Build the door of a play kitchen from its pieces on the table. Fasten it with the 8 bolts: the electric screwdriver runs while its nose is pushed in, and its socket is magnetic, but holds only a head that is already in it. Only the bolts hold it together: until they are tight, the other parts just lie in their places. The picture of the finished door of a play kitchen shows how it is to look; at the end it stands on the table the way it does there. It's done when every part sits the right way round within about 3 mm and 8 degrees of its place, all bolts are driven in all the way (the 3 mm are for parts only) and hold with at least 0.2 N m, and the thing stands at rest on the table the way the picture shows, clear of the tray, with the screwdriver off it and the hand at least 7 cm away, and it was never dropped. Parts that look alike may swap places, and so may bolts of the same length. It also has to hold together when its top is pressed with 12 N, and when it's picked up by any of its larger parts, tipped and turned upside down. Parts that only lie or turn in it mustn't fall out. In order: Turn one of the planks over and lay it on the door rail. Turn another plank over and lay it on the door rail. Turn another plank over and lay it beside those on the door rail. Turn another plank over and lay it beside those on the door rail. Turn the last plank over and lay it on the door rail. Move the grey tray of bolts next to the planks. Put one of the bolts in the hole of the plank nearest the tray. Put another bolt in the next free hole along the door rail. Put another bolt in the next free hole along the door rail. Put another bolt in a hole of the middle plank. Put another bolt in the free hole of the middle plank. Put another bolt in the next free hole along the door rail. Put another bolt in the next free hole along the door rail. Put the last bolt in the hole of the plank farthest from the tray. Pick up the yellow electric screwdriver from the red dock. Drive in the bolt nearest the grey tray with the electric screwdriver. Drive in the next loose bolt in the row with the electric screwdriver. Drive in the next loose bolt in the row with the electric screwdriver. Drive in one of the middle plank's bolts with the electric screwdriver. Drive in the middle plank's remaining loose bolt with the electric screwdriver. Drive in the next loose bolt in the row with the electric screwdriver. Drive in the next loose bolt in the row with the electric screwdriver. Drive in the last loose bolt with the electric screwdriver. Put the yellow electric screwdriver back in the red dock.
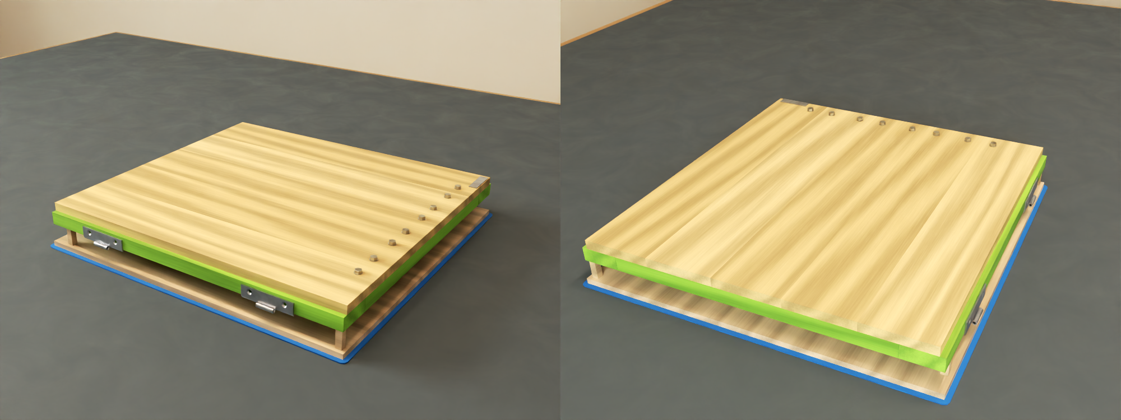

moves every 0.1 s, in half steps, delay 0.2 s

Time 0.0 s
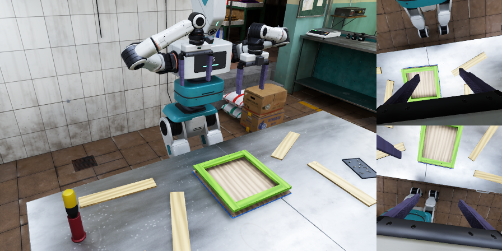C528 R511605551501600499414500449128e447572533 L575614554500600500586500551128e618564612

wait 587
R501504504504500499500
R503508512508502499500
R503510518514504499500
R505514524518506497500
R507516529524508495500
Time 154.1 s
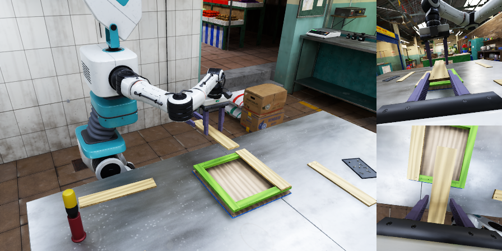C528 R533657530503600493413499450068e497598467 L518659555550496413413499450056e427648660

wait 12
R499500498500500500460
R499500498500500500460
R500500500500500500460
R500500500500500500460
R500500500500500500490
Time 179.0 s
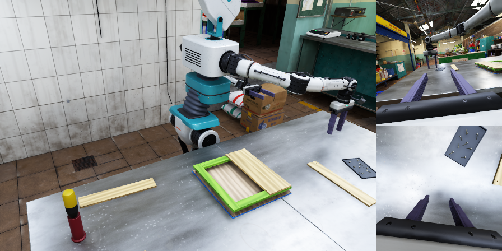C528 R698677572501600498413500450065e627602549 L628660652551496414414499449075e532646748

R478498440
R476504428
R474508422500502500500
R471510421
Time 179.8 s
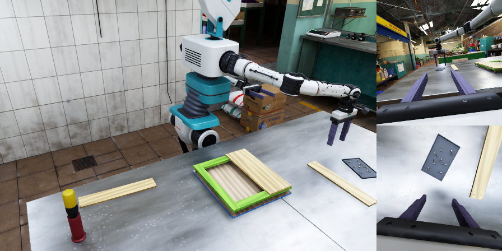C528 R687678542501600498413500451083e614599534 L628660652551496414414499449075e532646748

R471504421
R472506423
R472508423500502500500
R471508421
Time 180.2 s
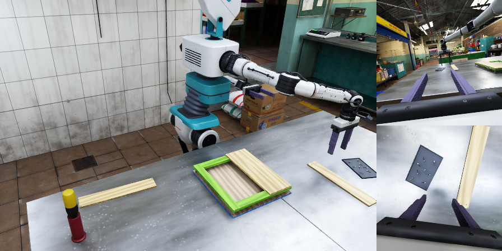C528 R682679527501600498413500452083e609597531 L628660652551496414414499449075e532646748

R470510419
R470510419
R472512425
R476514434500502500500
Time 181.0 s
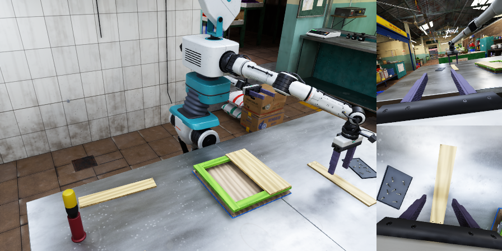C528 R670685497501600499412500453083e605596528 L628660652551496414414499449075e532646748

hold
hold
hold
hold
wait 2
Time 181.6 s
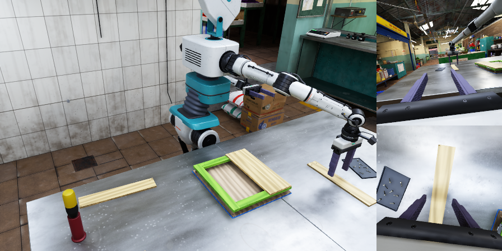C528 R670686496501600499412500453083e606597529 L628660652551496414414499449075e532646748

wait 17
R500502500500500500484
R500508500
R502518499
R501530497
R499538498
R499534498
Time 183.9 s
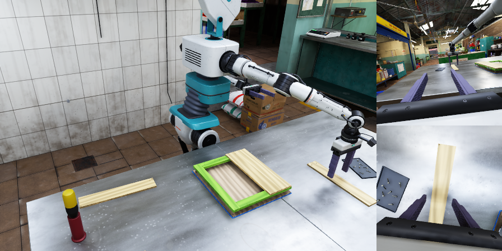C528 R670690496501600499412500453067e607598530 L628660652551496414414499449075e532646748

R501526497
R502516499
R500508500
hold
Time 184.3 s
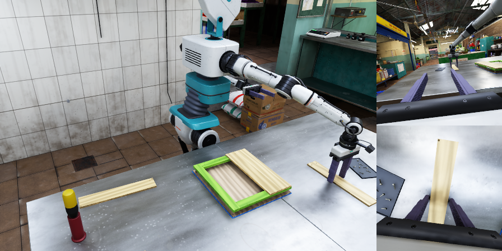C528 R670695495501600499412500453067e610601531 L628660652551496414414499449075e532646748

R500500500
R500500500500500500460
R500500500500500500460
R500500500500500500460
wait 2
R500500500500500500460
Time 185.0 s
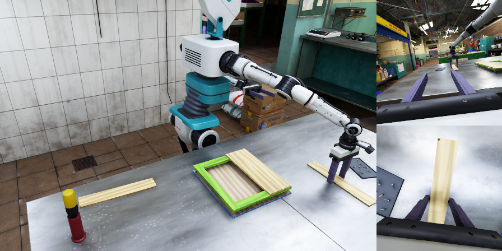C528 R670696496501600499412500453067e610601532 L628660652551496414414499449075e532646748

R500498500500500500490
R500494500500500500490
R499484503500500500490
R498466507
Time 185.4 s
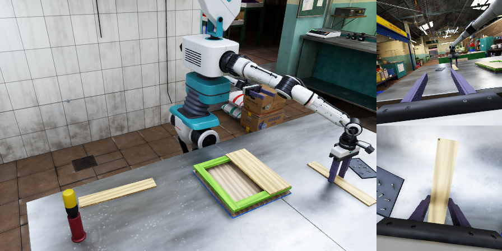C528 R670696496501600499412500453056e610601532 L628660652551496414414499449075e532646748

R498454516
R494454535
R490462556
R488470573500498500500e457480478
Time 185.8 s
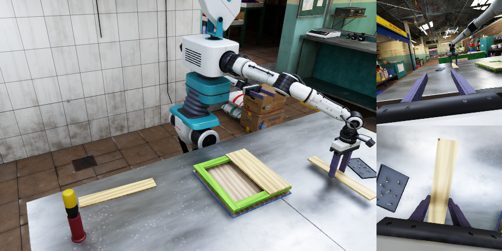C528 R669687500501600498412500453056e604595527 L628660652551496414414499449075e532646748

R487476582 Le500500500
R487478587503498501500e471490488
R488476589 Le499494496
R488476589e484498493
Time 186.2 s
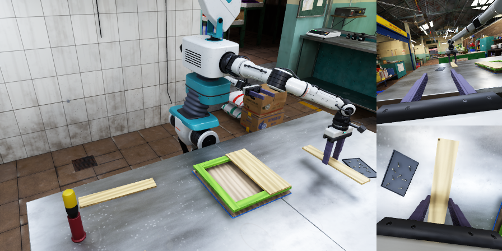C528 R667681517501600498412500452056e596590524 L628660652551495414414499449075e532647749

R489472586
R487476587501498502500
R487476587
R489478586503498501500
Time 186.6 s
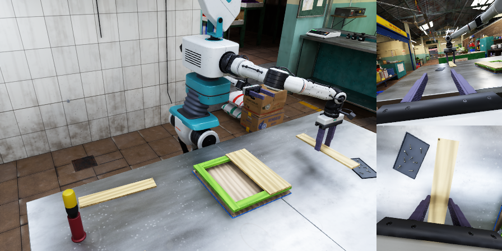C528 R664676536501600498413500452056e593589523 L628660652551496414414499449075e532647749

R489478586
R491478585502498499500
R491478585500498500500
R489478586501498502500
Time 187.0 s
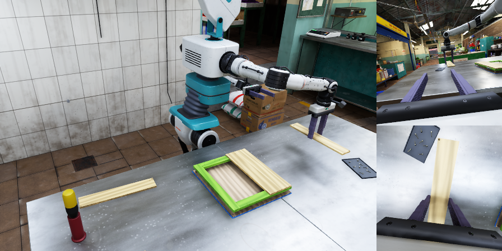C528 R662671552501600498413500451056e594589523 L628660652551496414414499449075e532647749

R489478586
R487478587
R487476587500498500500
R489476586
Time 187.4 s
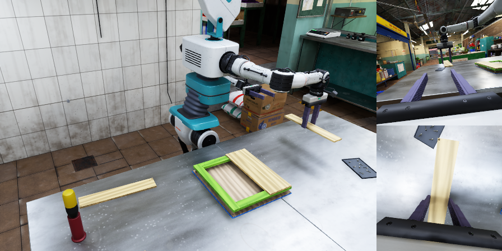C528 R660666571501600498413500450056e600592525 L628660652551496414414499449075e532647749

R491476585
R491476585503498501500e548514535
R490478584
R490480579500498500500
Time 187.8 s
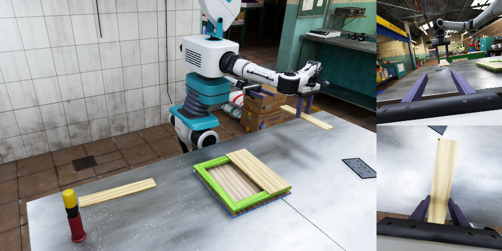C528 R657661590501600498414500449056e609597531 L628660652551496414414499449075e532647749

R491482570e545512543
R493486552
R494492533
R495498515
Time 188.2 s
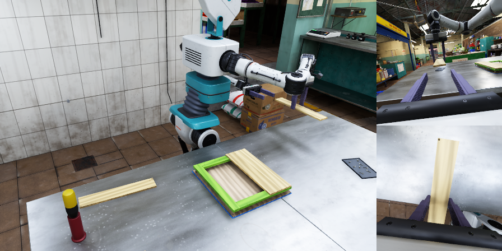C528 R655657608501600498415500448056e622600542 L628660652551495414414499449075e532646748

hold
R500498500
hold
hold
B497500500
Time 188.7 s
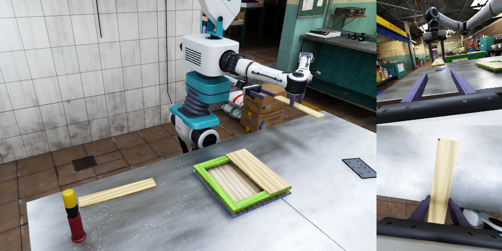C528 R655656609501600498415500448056e622600543 L628660652551496414414499449075e532646748

B489500500
B478500499
R497498497 L497498497 B467500499
B457500498
B448500498
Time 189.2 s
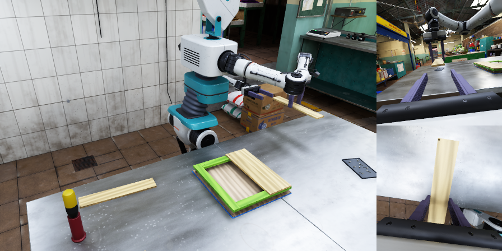C528 R649656606500600498414499448056e615600538 L623661648551496414414499449075e525646744

R499498496 L499500498 B442500498
B438500498
B435500498
B435500498
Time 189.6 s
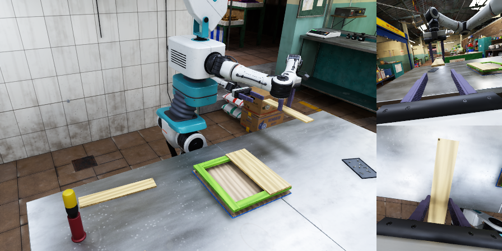C528 R629656592501600498414500449056e593600525 L603660635551496414414499449075e504646731

B437500498
L500500500 B442500498
B448500498
R501500502 B455500499
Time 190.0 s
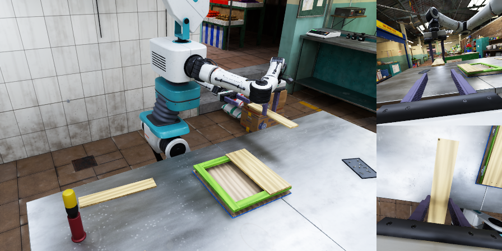C528 R604656577501600498414500449056e568600510 L578660620550496414414499450075e481646716

B464500499
L501500502 B475500499
R501502504 B487500499
L503502503
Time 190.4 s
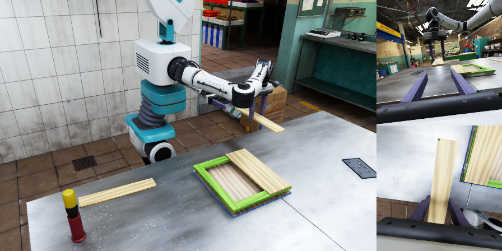C528 R588656567501600499414500450056e554600501 L562660610550496413413499450075e467646708

R503502503
R503500501
hold
hold
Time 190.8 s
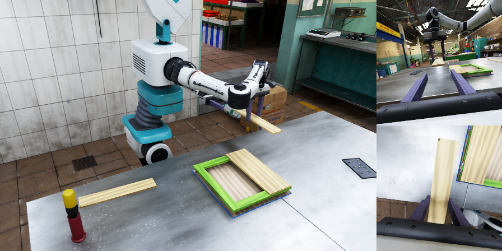C528 R587656567501600498414500450056e553600501 L561661610550496413413499450075e467646708

hold
hold
hold
hold
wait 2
